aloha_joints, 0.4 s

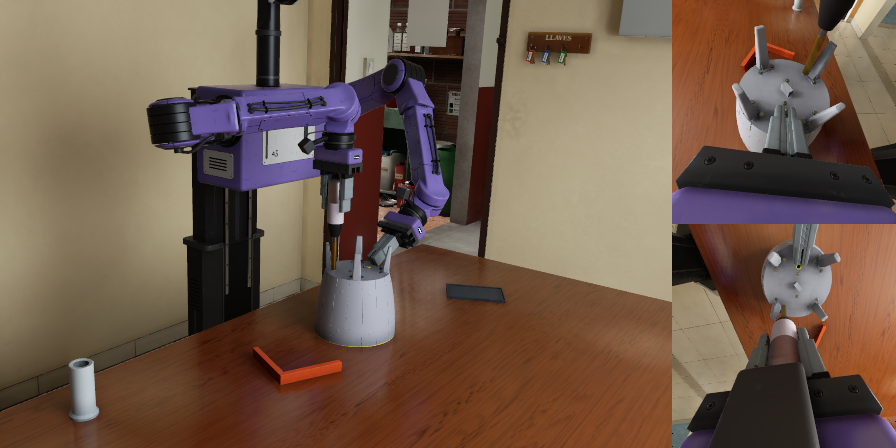R joints 100 56 91 118 59 118 112, 430 -186 289, 1 -1 -100, 100 2 1, 36. L joints 118 -7 21 87 78 -54 58, 477 -93 160, -14 -81 -57, -98 17 0, 2. Torso joints 772. Base. Camera 1288 -1297 619, -59 77 -26, 79 62 4
[2.063, -0.130, 0.364, 1.526, 1.359, -0.934, 1.005, 0.02, 1.742, 0.973, 1.590, 2.067, 1.036, 2.051, 1.961, 0.38, 0.772, 0.000, 0.000, 0.000]

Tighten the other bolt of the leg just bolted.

[2.058, -0.135, 0.360, 1.519, 1.356, -0.934, 1.011, 0.06, 1.733, 0.972, 1.588, 2.062, 1.037, 2.043, 1.963, 0.26, 0.772, 0.000, 0.000, 0.000]
